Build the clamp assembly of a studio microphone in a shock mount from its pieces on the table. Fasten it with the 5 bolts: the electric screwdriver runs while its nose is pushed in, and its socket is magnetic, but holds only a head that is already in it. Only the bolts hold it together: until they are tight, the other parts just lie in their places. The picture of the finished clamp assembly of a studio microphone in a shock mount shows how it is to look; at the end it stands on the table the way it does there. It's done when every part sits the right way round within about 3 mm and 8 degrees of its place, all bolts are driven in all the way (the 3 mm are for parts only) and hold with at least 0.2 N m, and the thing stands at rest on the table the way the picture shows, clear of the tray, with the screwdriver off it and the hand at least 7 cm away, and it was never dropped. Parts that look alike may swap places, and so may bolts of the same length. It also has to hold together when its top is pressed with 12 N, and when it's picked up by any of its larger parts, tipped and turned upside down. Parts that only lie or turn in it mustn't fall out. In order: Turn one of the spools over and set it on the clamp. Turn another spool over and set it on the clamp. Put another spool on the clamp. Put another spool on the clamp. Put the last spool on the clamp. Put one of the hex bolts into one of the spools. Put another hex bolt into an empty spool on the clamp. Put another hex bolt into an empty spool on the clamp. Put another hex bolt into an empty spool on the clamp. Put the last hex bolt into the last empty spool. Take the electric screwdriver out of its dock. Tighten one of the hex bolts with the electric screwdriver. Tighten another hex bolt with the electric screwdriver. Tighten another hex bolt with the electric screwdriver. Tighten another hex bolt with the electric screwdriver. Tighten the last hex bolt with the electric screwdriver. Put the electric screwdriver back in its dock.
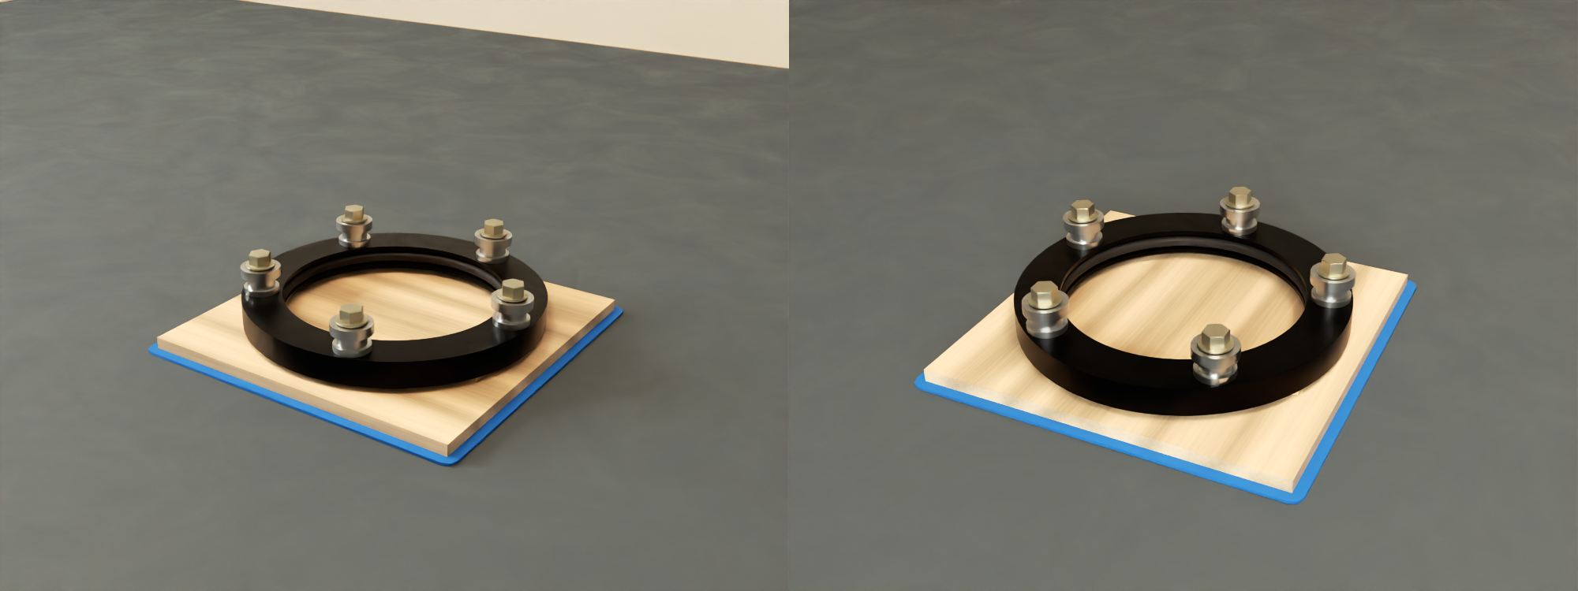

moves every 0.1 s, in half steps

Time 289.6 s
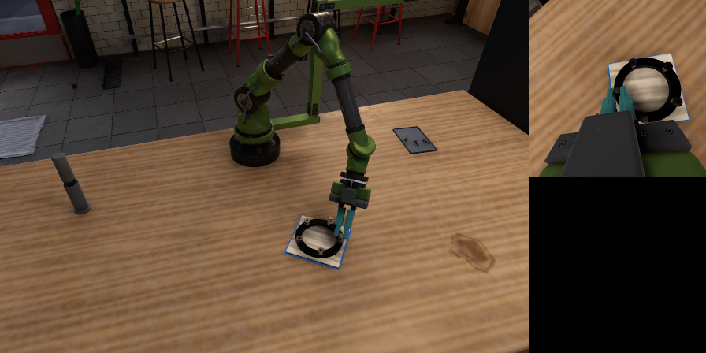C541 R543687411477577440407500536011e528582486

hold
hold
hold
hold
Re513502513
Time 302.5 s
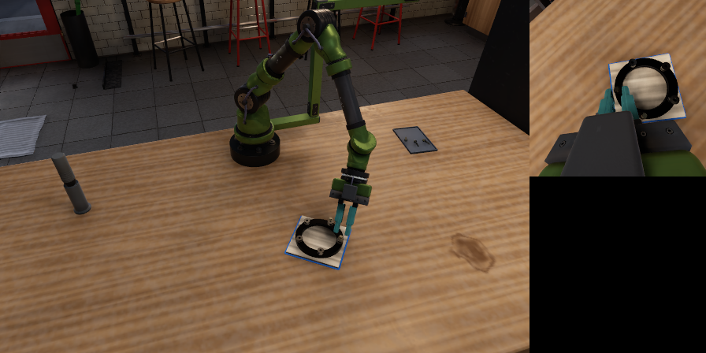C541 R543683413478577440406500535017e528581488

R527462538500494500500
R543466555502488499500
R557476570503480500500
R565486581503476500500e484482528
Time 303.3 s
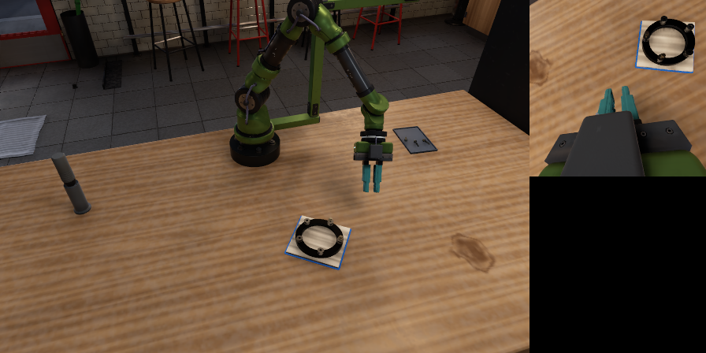C541 R568676443497578438400500505017e522574499

R570504580503474500500e508504504
R568506581503474500500
R567504582503474500500e514508499
R570502583503474500500
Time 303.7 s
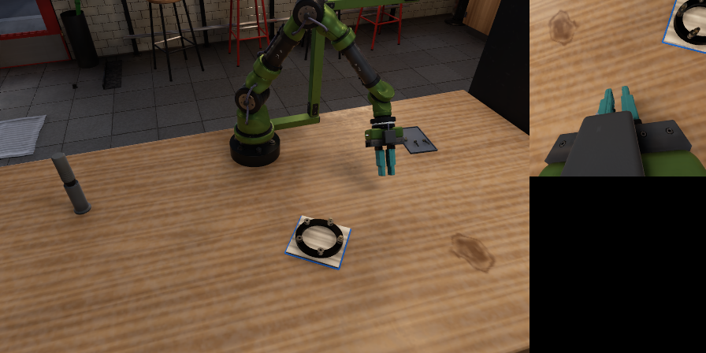C541 R583677461509579440401500486017e524575500

R570500580503474500500e520512497
R568500581503474500500
R567502580503474500500e526518495
R570502583503474500500e530524489
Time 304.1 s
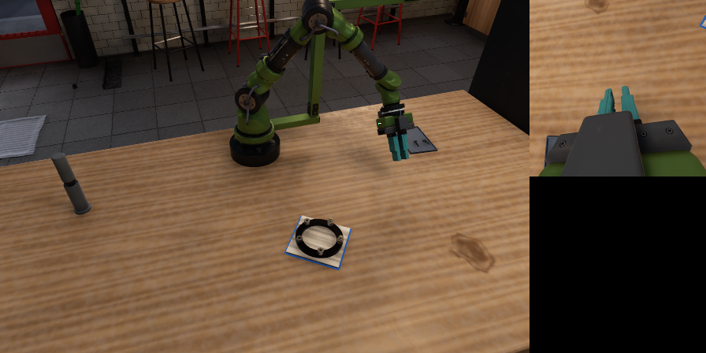C541 R598677479520580444406500467017e530578500

R570500580502474499500e533528490
R571502582503474500500
R571506582503472500500e543538494
R570508583501472502500e545546490
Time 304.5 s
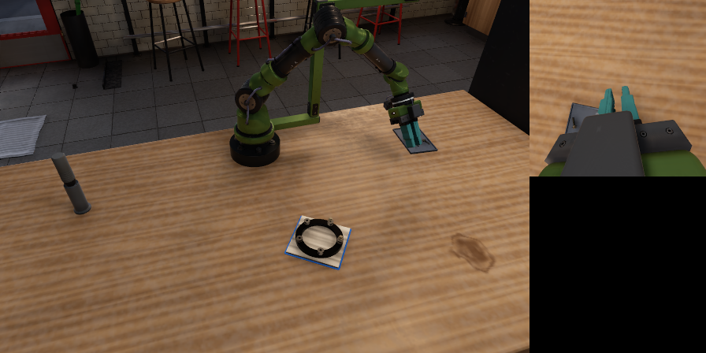C541 R613678497530581450414500449017e538585499

R568508581503474500500e547550492
R568508584503474500500e548556496
R564512582503474500500e547562499
R558520574500478500500e546566504
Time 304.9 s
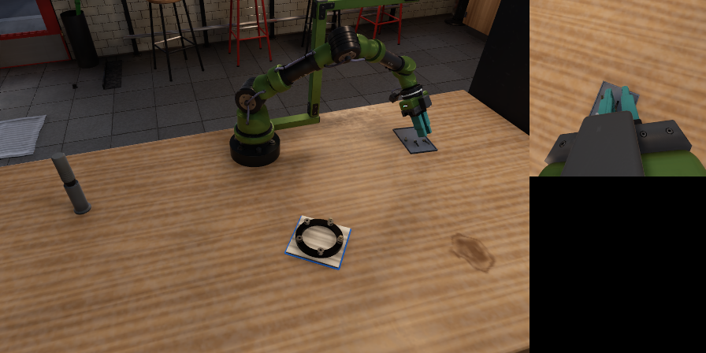C541 R627680515537582457425500434017e548597498

R549528563500484500500e542566508
R532532538502490499500e531556504
R515532519
R504522505500498500500
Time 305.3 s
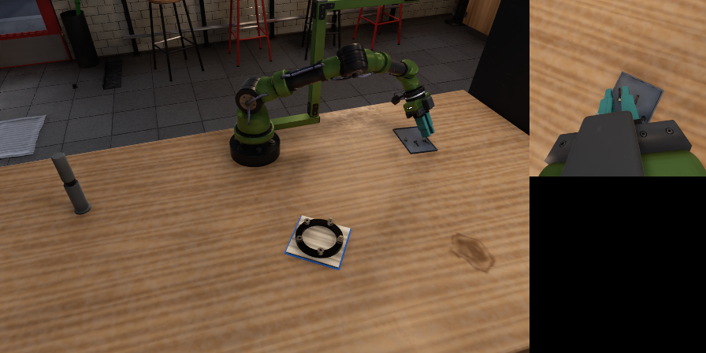C541 R633686522540582460429500429017e555609499

hold
hold
hold
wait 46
R500508500
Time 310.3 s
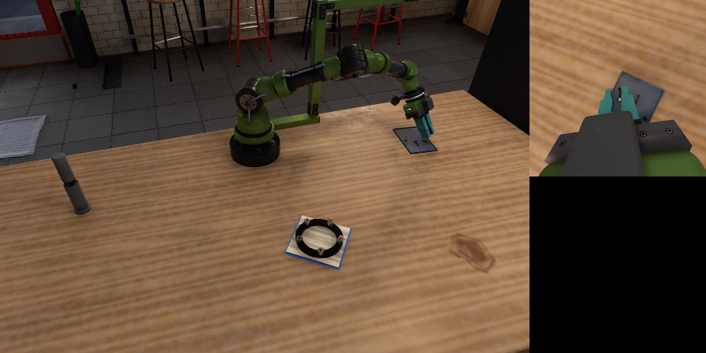C541 R633687522540582460429500429017e555609499

R500518500
R500524500503500500500
R500524500503500500490
R500518500500500500500
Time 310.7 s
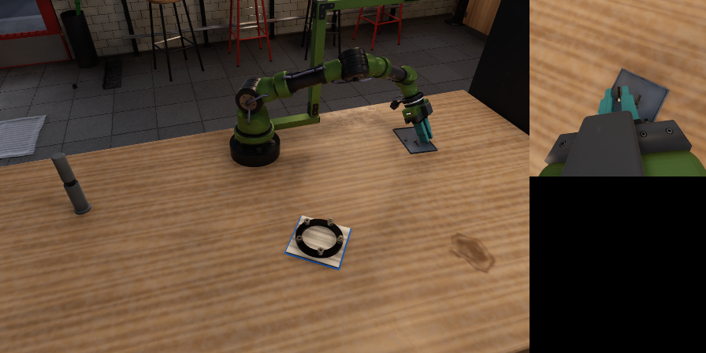C541 R633692522540583461429500429017e556611499

hold
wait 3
R498500501500500500496
hold
hold
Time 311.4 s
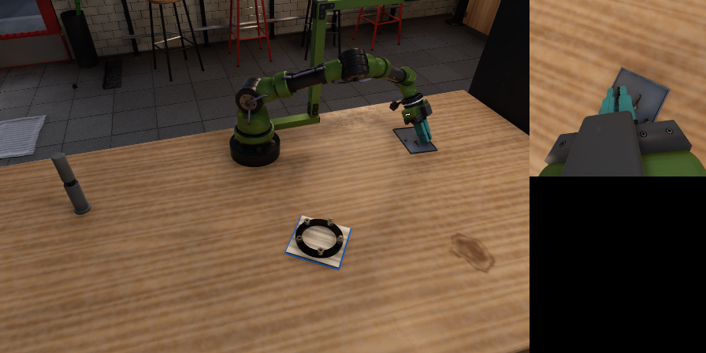C541 R633692522540583460429500429010e556612499

hold
hold
Re493470533
hold
hold
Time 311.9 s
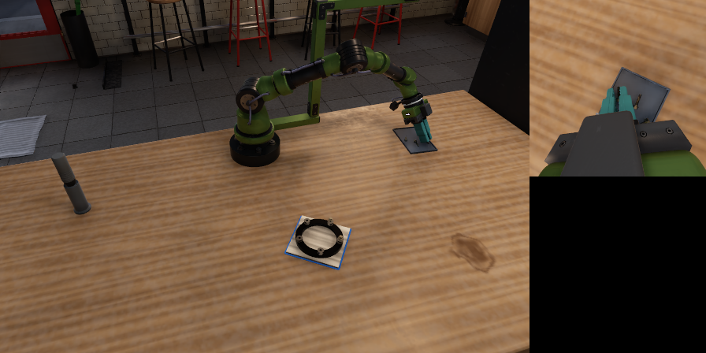C541 R633692522540583460429500429010e555608504

hold
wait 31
R502486499
R500470497e493488491
R493460485503500500500
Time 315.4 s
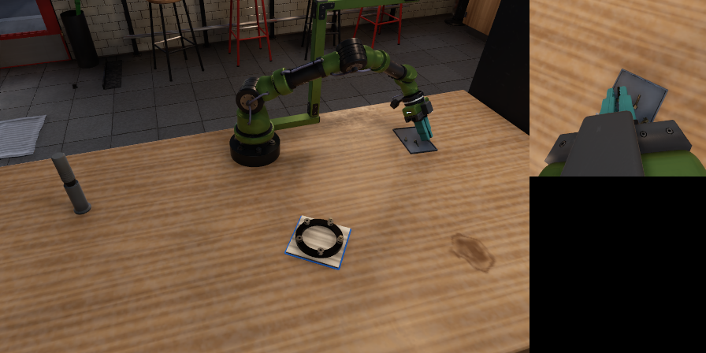C541 R633690522540583461429500429010e555607503

R484458467505498504500
R473462445510496510500
R459470425518496516500
R451478414522494518500
